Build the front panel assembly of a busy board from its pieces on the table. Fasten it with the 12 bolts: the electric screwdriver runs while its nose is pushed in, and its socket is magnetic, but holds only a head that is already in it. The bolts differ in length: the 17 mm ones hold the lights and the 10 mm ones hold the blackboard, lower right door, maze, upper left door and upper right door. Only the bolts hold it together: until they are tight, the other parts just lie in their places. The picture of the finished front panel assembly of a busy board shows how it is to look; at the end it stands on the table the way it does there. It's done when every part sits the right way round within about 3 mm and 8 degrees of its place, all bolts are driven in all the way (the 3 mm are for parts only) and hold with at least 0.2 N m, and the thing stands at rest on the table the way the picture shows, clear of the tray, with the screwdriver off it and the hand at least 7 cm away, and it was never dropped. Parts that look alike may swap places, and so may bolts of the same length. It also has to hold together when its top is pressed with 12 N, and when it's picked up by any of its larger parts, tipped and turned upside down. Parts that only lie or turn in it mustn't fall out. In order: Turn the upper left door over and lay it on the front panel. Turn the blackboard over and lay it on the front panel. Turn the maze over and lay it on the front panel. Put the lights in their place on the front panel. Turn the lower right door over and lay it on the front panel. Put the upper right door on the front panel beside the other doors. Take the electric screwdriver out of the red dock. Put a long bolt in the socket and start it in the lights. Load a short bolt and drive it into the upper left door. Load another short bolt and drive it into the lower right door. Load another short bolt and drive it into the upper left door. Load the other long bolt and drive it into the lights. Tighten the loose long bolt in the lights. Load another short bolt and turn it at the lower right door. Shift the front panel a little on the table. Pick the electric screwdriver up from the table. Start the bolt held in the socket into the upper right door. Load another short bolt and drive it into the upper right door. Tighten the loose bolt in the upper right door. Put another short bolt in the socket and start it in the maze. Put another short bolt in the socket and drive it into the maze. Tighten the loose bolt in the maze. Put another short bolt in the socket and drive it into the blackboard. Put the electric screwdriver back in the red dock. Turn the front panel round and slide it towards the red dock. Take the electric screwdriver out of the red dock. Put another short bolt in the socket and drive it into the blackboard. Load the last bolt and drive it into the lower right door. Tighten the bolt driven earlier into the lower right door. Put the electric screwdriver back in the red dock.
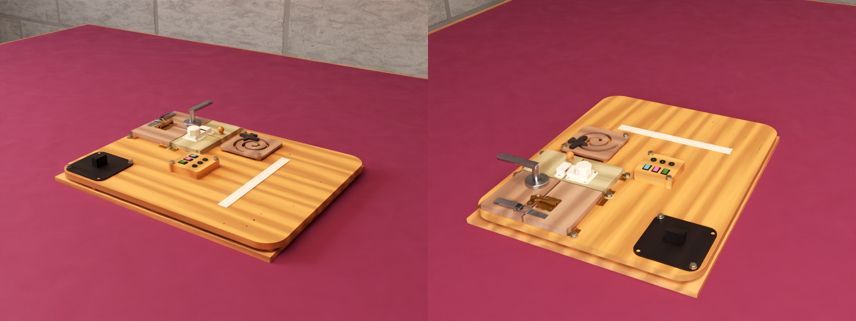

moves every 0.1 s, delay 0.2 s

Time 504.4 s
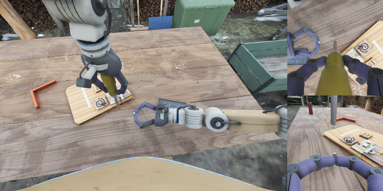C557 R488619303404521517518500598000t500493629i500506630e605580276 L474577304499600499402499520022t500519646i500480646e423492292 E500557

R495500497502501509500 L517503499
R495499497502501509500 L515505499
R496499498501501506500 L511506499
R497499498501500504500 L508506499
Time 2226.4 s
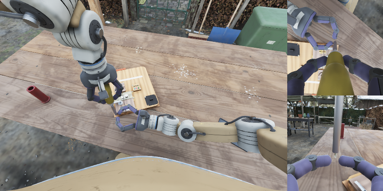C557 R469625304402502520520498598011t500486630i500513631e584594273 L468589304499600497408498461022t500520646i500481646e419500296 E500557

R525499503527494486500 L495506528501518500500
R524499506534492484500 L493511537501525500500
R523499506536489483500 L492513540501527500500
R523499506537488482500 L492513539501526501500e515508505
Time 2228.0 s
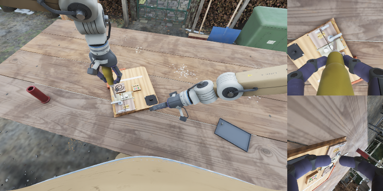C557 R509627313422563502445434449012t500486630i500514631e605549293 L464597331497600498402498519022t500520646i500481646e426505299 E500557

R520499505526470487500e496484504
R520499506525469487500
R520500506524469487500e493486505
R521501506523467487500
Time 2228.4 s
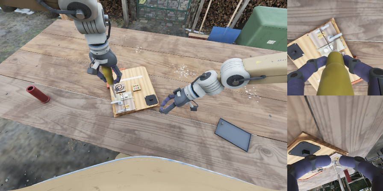C557 R518627315434575499464467413012t500486630i500514631e605540294 L464597331497600498402498519022t500520646i500481646e426505299 E500557

R521500505521466487500e491488504
R521499506520465487500 Le502498501
R521499505518464487500e490491505
R520498506517464487500
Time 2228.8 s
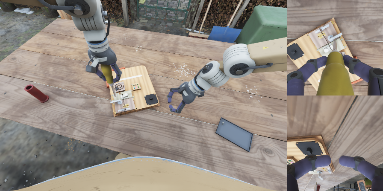C557 R528626317450586499508503400012t500486630i500514631e603531296 L464594331498600498402498519022t500520646i500481646e425503298 E500557

R521503504514464487500e489496505
R521502505514462487500
R520500505512462487500e489496504
R519498505510464487500
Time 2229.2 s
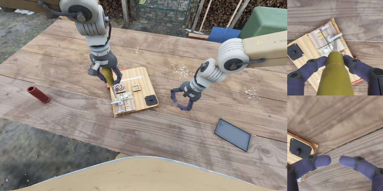C557 R539629320470595499565520427012t500486630i500514631e599529298 L464597331497600498402498519022t500520646i500481646e426504299 E500557

R516499503508471490500
R511499502506480493500e494500503
R506500501503489495500
hold
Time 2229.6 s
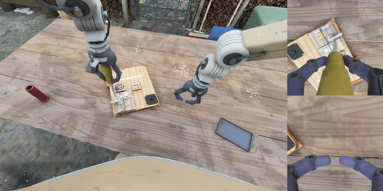C557 R547628322485599502594514469012t500486630i500514631e595525298 L464595331498600498402498519022t500520646i500481646e426503298 E500557

hold
R499498498500500500500
hold
hold
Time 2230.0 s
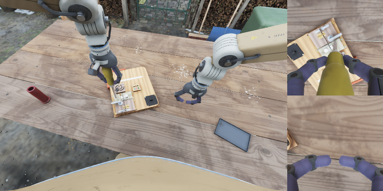C557 R549631323488599502596512475012t500486630i500514631e594528299 L464598331497600498402498519022t500520646i500481646e426505299 E500557

B500499499
B499494491
L500498499 B497483475
B495472458
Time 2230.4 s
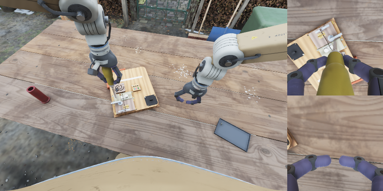C557 R549631322489599502596512475012t500486630i500514631e594528300 L464598331498600498402498519022t500520646i500481646e426505299 E500557

B493464446
R503499499 B492459439
B493460441
B494466450
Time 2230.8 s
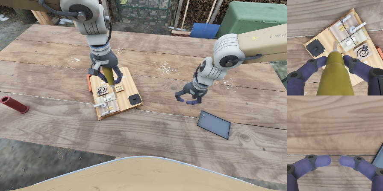C557 R549631322488599502596512475012t500486630i500514631e591528301 L464598331498600498402498519022t500520646i500481646e423505297 E500557

B496476464
B498489483
hold
hold
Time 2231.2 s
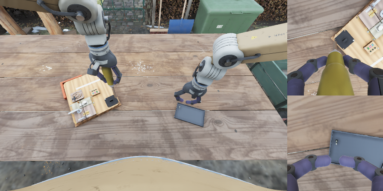C557 R547631323488599502596512475012t500486630i500514631e591528300 L463597331497600498402497519022t500520646i500481646e423505299 E500557

hold
hold
hold
hold
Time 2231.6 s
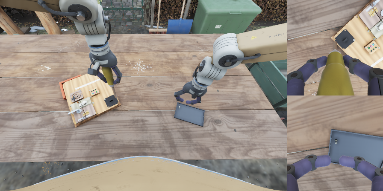C557 R549631323488599502596512475012t500486630i500514631e595528299 L464598331498600498402498519022t500520646i500481646e426505299 E500557

hold
hold
hold
hold
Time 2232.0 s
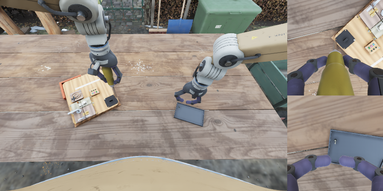C557 R549631323488599502596512475012t500486630i500514631e594528299 L464598331497600498402498519022t500520646i500481646e426505299 E500557

hold
R499501499 L499499499
R498507499 L497501500
R498514500 L496505500
R497520501 L496509500500500499500
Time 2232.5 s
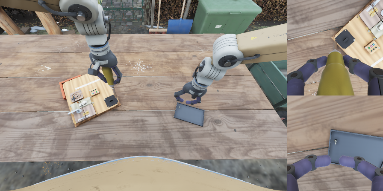C557 R548632323488599502596512475012t500486630i500514631e594528299 L464598331497600498402498519022t500520646i500481646e426505299 E500557

R497523500 L497513500
R498522500 L499515499
R499516500501500501500e499518500 L500513498
R499510499 L500509498
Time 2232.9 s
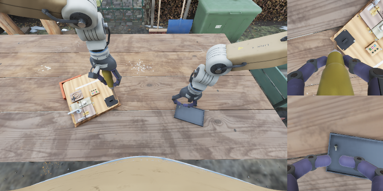C557 R547641323488599502596512475012t500486630i500514631e592534301 L462603332498600498402499519022t500520646i500481646e425508300 E500557

R499504498 L500503499
hold
hold
L499498498
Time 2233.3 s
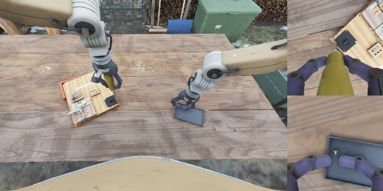C557 R547646323488599502596513475012t500486630i500514631e591540301 L462608332498600498402499519022t500520646i500481646e425511302 E500557

hold
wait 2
R500499499
hold
hold
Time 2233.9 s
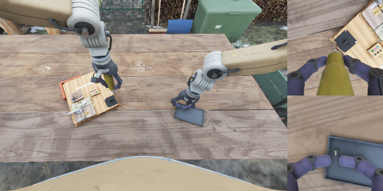C557 R547646323488599502596513475012t500486630i500514631e591540301 L462608332498600498402499519022t500520646i500481646e425511302 E500557

hold
hold
hold
hold
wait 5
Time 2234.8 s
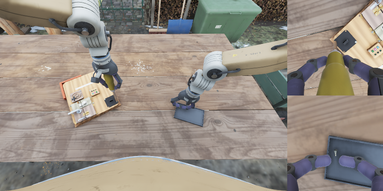C557 R547646323488599502596513475012t500486630i500514631e591540301 L462608332498600498402499519022t500520646i500481646e425511302 E500557

hold
hold
hold
hold
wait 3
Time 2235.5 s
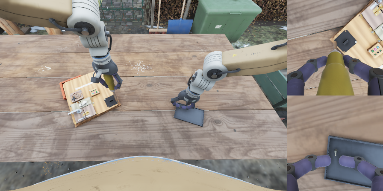C557 R547646323488599502596513475012t500486630i500514631e591540301 L462608332498600498402499519022t500520646i500481646e425511302 E500557

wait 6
L500499499
L500500499
L500500499
L501501499
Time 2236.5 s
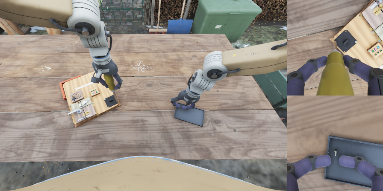C557 R547646323488599502596513475012t500486630i500514631e591540301 L462608332498600498402499519022t500520646i500481646e425511302 E500557

L501501499
L500501499
hold
hold
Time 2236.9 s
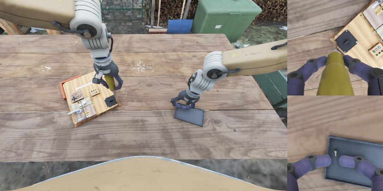C557 R547646323488599502596513475012t500486630i500514631e591540301 L463609332498600498402499519022t500520646i500481646e426512302 E500557

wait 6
L500499499
hold
L499499499
L499499499
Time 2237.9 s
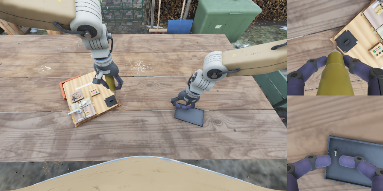C557 R547646323488599502596513475012t500486630i500514631e591540301 L463610332498600498402499519022t500520646i500481646e426513302 E500557

L499499499
L499499499
L499499498
L499499498
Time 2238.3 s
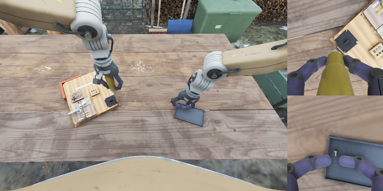C557 R547646323488599502596513475012t500486630i500514631e591540301 L463610332498600498402499519022t500520646i500481646e426513302 E500557

L499499497
L500499497
L501499498
L501499499
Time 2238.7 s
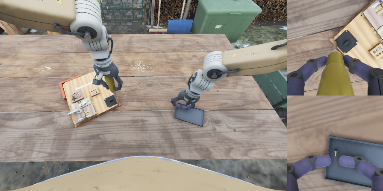C557 R547646323488599502596513475012t500486630i500514631e591540301 L463611332498600498402499519022t500520646i500481646e426513302 E500557

hold
L500499499
L500499500
L499499500
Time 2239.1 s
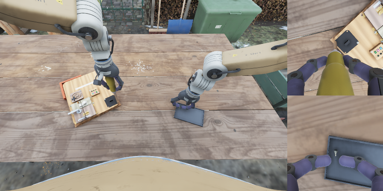C557 R547646323488599502596513475012t500486630i500514631e591540301 L463611332498600498402499519022t500520646i500481646e426514303 E500557

L498499499
hold
hold
L499499498
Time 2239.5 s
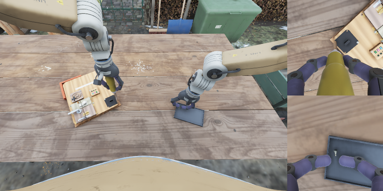C557 R547646323487599502596513475012t500486630i500514631e591540301 L463611332498600498402499519022t500520646i500481646e426514303 E500557

hold
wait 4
Le487541509
Re500504500
hold
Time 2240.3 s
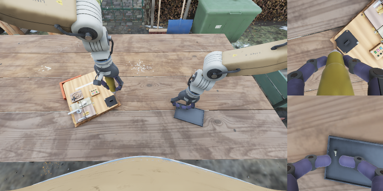C557 R547646323487599502596513475012t500486630i500514631e591540301 L463611332498600498402499519022t500520646i500481646e426514303 E500557

hold
L500499498
hold
hold
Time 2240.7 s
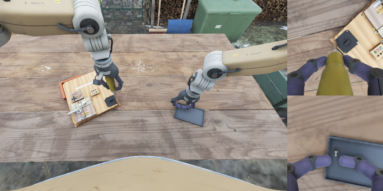C557 R547645323488599502596513475012t500486630i500514631e592540300 L463611332499600498402499519022t500519646i500481646e422524305 E500557

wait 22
L500499499
L499499500
L498499499
L498499498
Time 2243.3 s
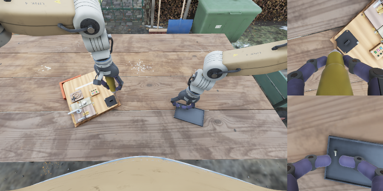C557 R547646323488599502596513475012t500486630i500514631e592540300 L463611332498600498402499519022t500519646i500481646e422524305 E500557

L499499497
hold
L500499497
L501499498
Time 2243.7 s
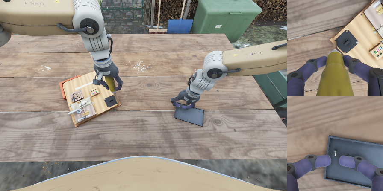C557 R547646323487599502596513475012t500486630i500514631e592540300 L463611332499600498402499519022t500519646i500481646e422524305 E500557

hold
L500499499
hold
L500498500
